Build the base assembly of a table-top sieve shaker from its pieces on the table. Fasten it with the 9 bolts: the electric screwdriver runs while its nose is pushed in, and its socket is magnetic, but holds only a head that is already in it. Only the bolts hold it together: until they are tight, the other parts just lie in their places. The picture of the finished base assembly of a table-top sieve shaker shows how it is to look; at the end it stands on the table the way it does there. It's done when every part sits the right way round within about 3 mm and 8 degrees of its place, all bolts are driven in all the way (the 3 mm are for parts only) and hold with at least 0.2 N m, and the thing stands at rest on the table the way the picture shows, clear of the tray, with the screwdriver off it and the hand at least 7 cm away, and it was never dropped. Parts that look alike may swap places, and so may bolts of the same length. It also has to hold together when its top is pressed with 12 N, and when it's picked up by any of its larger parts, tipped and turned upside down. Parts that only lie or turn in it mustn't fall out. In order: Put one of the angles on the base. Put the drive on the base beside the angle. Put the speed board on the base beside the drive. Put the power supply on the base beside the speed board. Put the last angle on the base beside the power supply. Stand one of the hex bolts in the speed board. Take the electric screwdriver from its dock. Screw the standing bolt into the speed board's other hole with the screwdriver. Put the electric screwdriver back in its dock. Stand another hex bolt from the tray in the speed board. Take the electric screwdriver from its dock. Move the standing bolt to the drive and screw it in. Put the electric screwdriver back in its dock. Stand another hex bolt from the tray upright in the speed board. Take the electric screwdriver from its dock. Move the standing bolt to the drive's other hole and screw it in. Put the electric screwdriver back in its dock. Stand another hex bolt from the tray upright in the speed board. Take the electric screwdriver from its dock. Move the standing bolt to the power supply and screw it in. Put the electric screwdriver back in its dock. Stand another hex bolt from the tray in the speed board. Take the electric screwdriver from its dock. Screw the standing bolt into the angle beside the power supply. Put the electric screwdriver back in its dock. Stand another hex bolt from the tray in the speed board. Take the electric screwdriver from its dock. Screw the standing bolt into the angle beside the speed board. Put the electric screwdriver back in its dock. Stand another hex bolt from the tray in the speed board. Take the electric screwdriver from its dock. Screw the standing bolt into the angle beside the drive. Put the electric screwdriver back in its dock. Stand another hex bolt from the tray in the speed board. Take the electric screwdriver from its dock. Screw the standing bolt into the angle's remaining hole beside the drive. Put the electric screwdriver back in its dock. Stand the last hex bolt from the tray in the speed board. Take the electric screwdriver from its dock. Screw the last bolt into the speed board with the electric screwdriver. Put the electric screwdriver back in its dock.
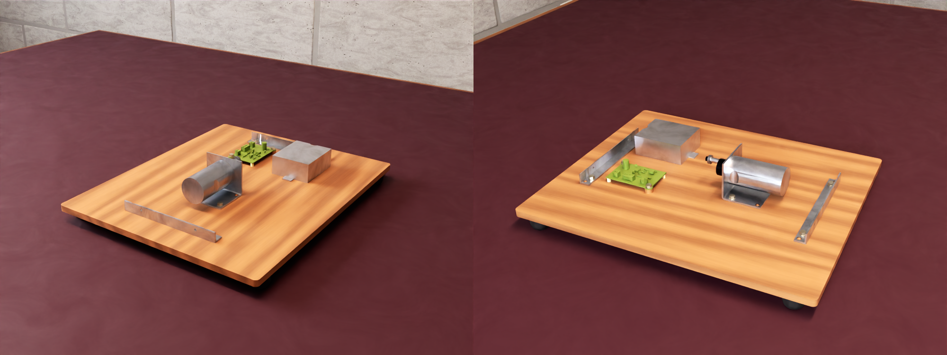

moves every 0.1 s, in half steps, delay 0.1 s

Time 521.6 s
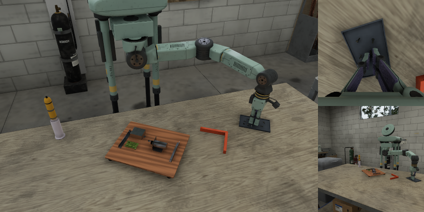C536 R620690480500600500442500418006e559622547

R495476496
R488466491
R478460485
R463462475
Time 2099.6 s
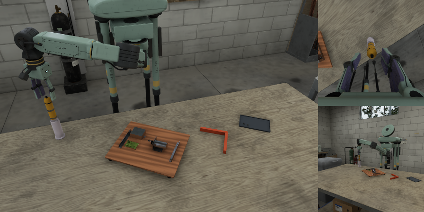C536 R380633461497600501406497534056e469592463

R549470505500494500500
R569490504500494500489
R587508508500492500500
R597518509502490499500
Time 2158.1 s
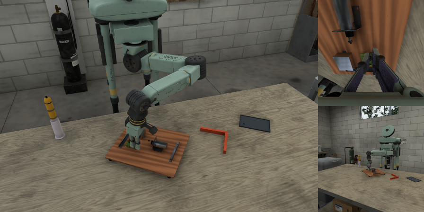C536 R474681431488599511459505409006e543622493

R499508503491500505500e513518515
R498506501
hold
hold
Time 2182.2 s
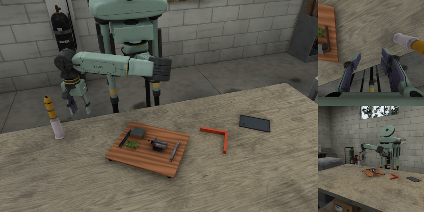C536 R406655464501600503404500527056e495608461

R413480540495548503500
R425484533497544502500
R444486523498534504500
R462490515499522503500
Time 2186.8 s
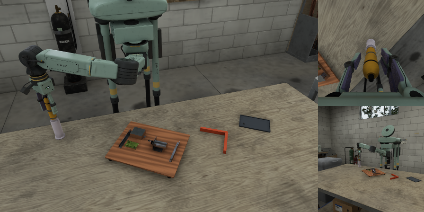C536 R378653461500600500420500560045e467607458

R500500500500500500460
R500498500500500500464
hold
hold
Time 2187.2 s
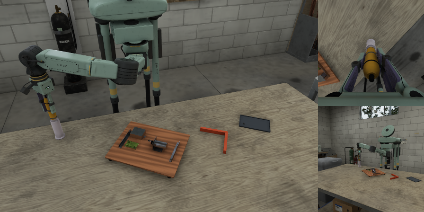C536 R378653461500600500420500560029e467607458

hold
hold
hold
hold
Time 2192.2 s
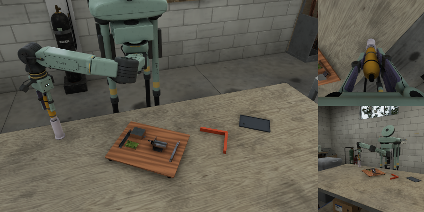C536 R379647461500600500420500560029e467605458

R500426500e489472509
R500424500
R500426500
R512434498
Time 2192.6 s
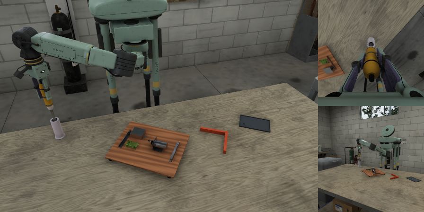C536 R379631460500600500420500560029e465598461

R530448492500504500500
R552464487498506501500
R579484481500506500500
R594498479500508500500
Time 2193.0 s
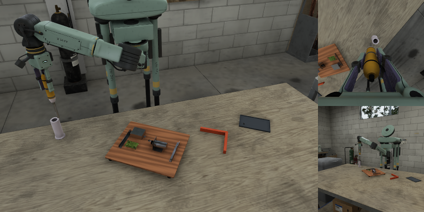C536 R392623457499600500423500564029e474595462

R604504476502508499500
R604506476501508497500e596504519
R605508478501508497500
R603508479502510499500e591510527
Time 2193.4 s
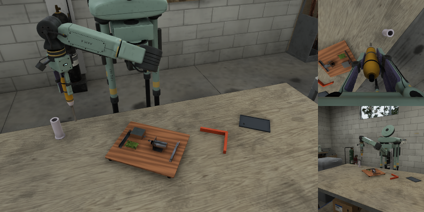C536 R414625452499600500427500568029e495598465

R601510475500510500500e590498541
R602510472499508498500
R603510474501508497500e577512539
R600512473502508499500e575502547
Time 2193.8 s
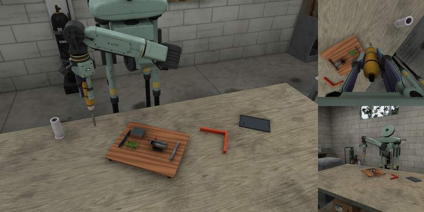C536 R434627446500600500431500573029e513599473

R603518471500510500500e573506551
R602518472500510500500e566508552
R604514473500508500500e560500558
R602514477499508498500
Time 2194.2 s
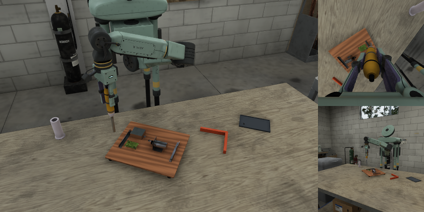C536 R456631440499600500437499577029e529600485

R591522478499508498500e546498552
R573534479
R556538482499502498500e526514526
R536538486500502500500
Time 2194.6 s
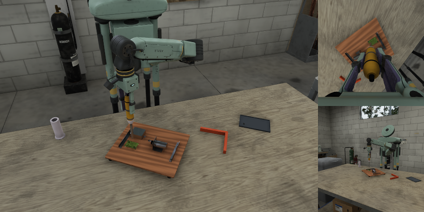C536 R473638435500600500440500580029e537603493

R518528495
R504516500
R498506501
hold
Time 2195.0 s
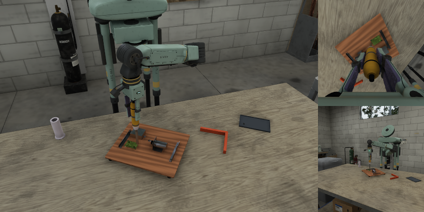C536 R475643435500600500440500580029e539605494

hold
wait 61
R499498498
R494502494
R490504490503500501500
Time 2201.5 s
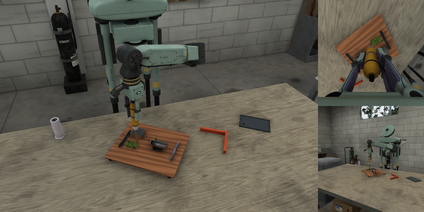C536 R475643434500600500440500580029e539605493

R487506489
R490508490
R495506496
R499504498
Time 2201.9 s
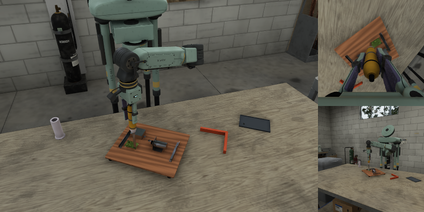C536 R472645432499600501440498580029e537606491

R500504500
hold
hold
R500498500
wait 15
R502498499501500502500
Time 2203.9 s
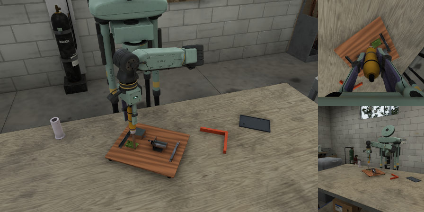C536 R472646432499600501440499580029e537606491

hold
hold
hold
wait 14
R499496503499500498500
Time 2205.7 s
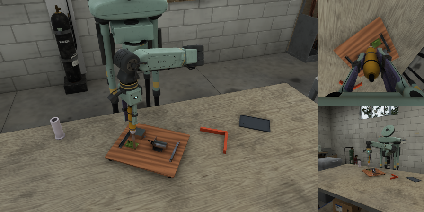C536 R473646432499600502440498580029e537607491

hold
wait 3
R498498501
hold
hold
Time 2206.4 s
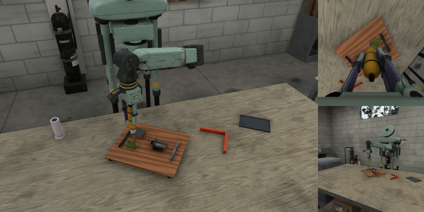C536 R472645432499600501440498580029e537606491

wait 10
R503502501
hold
R500504500
hold
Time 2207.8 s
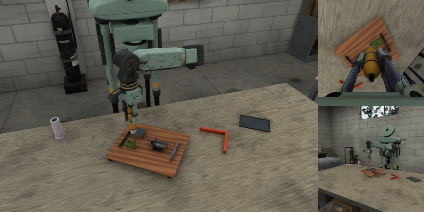C536 R473646432499600501440498580029e537607491

hold
hold
R501498502
hold
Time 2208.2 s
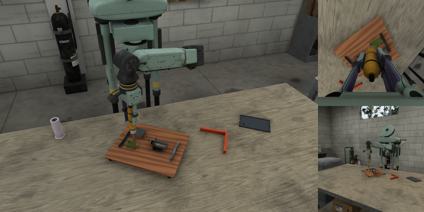C536 R473646432499600501440498580029e537607491

R503500501
R503500501
hold
hold
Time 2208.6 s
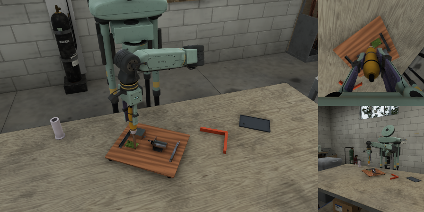C536 R473647432499600501440498580029e538607491

R500500500
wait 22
R500498500
R500496500
R500488500
R503480501
R506470503499496498500
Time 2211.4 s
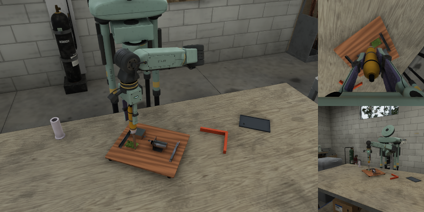C536 R473645432499600501440498580029e537606491

R511460503499490498500
R524456505500482500500
R540460510500476500500
R561468514500468500500
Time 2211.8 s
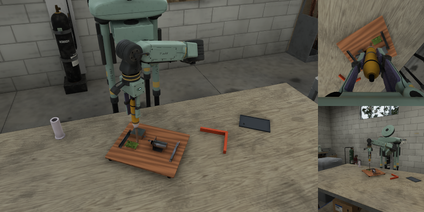C536 R478636434500600501430499572029e538601496

R573476516500464500500
R588484517500462500500
R590492518500462500500
R594500520500460500500
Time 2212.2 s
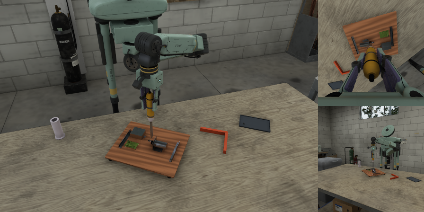C536 R496633437499600501413499550029e545600508

R594504520500462500500
R586516518500468500500
R572530514502476499500
R552538510502484499500
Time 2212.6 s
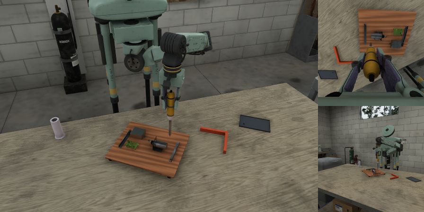C536 R515637440498600500404498528029e550603519

R536540507499490498500
R517530506499496498500
R506520503
R501510502
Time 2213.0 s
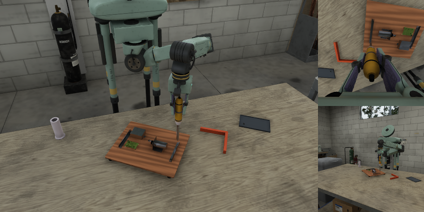C536 R520644442499600500403499523029e553606522

hold
hold
hold
hold
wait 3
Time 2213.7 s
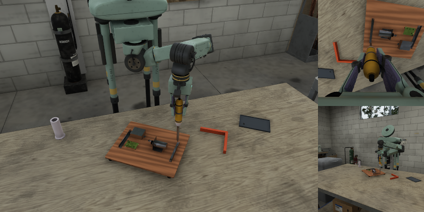C536 R520644442499600500403499523029e553607522

hold
hold
hold
hold
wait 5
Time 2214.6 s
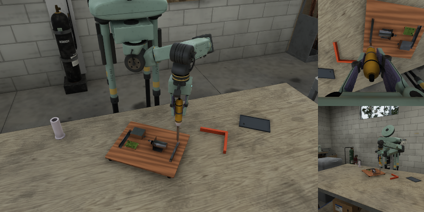C536 R520644442499600500403499523029e553607522

hold
hold
hold
hold
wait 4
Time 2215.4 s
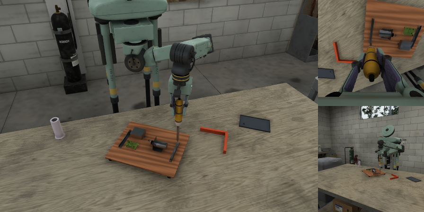C536 R520644442499600500403499523029e553607522

hold
hold
hold
hold
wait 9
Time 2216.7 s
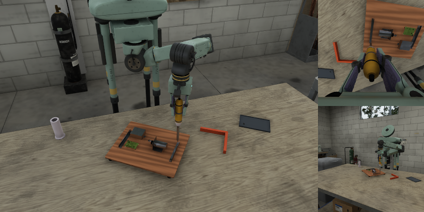C536 R520644442499600500403499523029e553607522

hold
hold
hold
hold
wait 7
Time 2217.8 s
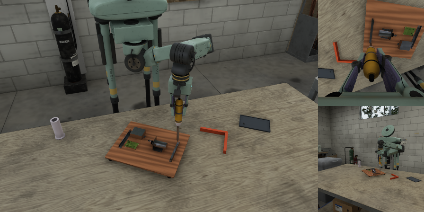C536 R520644442499600500403499523029e553607522

hold
hold
hold
hold
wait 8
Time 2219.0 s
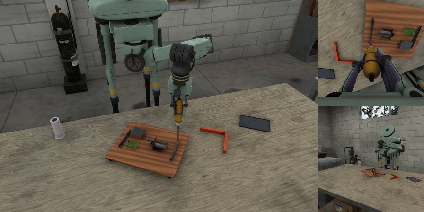C536 R520644442499600500403499523029e553607522

hold
hold
hold
hold
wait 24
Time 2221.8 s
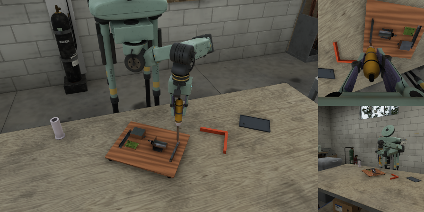C536 R520644442499600500403499523029e553607522

hold
hold
hold
hold
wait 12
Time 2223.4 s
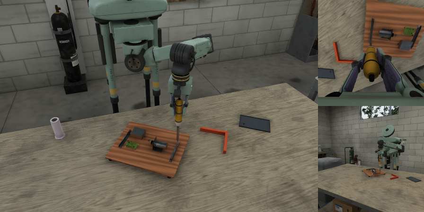C536 R520644442499600500403499523029e553607522

R502500495
R502502487501500502500
R501504486
R500504491
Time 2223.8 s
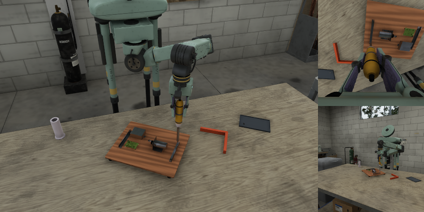C536 R520645440498600501403498523029e552607520

R500504496
hold
hold
R500500500
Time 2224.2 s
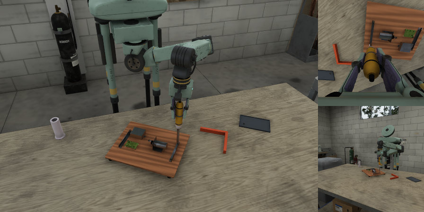C536 R520646439498600501403498523029e552607520

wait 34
R498498501
hold
hold
hold
hold
hold
hold
hold
hold
hold
hold
hold
hold
hold
hold
hold
hold
R501502502
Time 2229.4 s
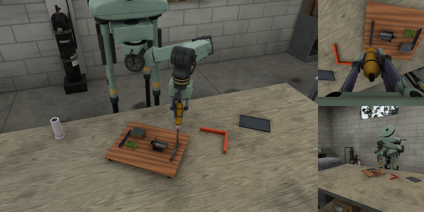C536 R520646439498600501403498523029e552607520

R501504502
R500504500
R500504500
R500502500
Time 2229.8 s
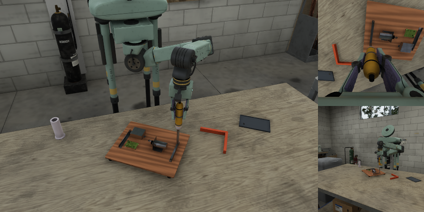C536 R520647439498600501403498523029e553608520

R500500500
R500500500
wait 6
R500502500
R501506502
R501510502
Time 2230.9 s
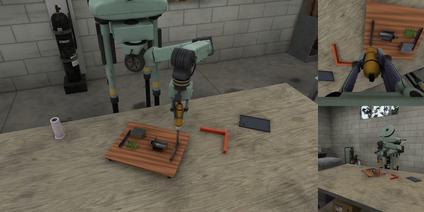C536 R520648439498600500403498523029e553608520

R503512501
R500512500
R500512500
hold
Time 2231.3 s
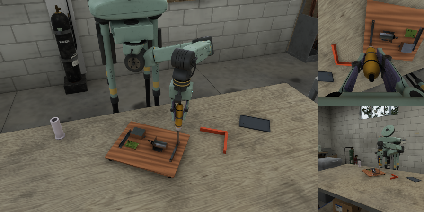C536 R520649439498600500403498523029e553609521

R500510500
hold
R499512498
hold
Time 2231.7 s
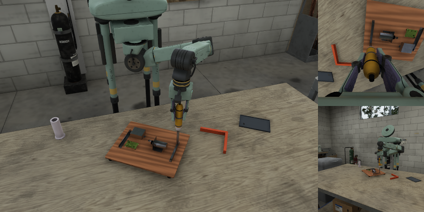C536 R520649439498600501403498523029e553609520

R500512500
hold
hold
R500512500
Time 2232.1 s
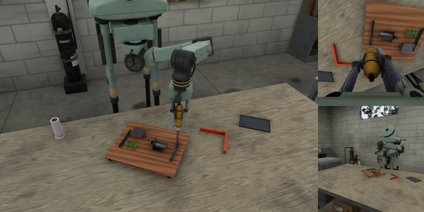C536 R520649439498600500403498523029e553609521

hold
hold
R500512500
hold
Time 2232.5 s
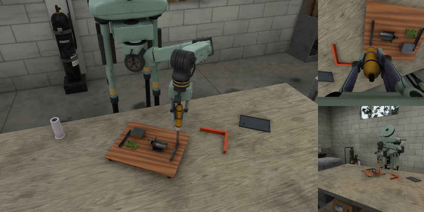C536 R520649439499600500403498523029e553609521

R500512500
hold
R500512500
R500514500
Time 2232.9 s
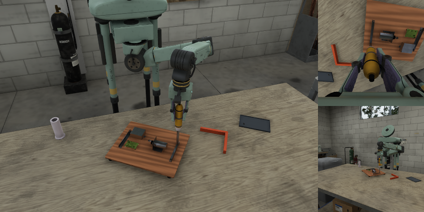C536 R520649439499600500403499523029e553609521

hold
hold
hold
hold
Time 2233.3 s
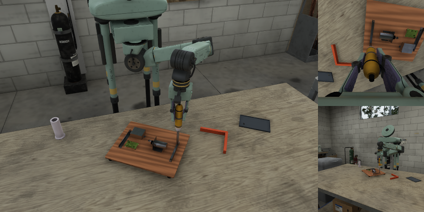C536 R520649439499600500403499523029e553609521

R499514498
hold
hold
hold
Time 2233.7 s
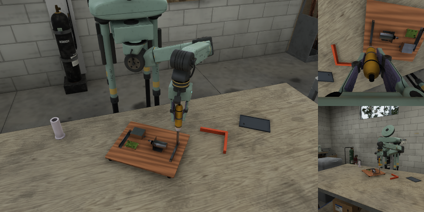C536 R520649439499600501403499523029e553609520

hold
hold
hold
hold
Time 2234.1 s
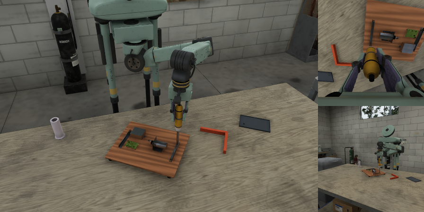C536 R520650439499600501403499523028e553609520

hold
hold
hold
hold
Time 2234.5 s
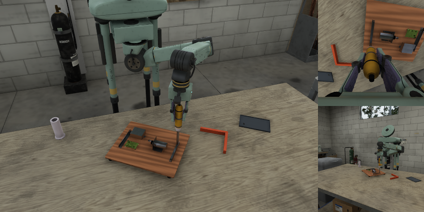C536 R520650439499600501403499523029e553609520

hold
hold
hold
hold
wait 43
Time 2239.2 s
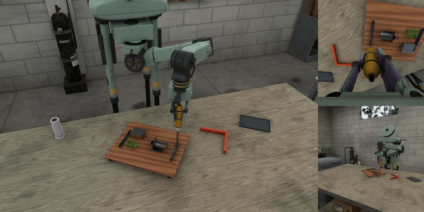C536 R520650439499600501403499523029e553609520

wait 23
R500508500
R500504500
R500498500
R500490500
